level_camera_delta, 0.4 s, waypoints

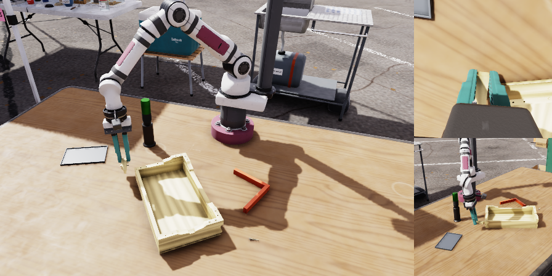R -259 632 809, 7 99 -14, 98 -4 20, 15. Camera 688, 1 56 83, 100 -2 0

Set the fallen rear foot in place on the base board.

R494512501504567489485
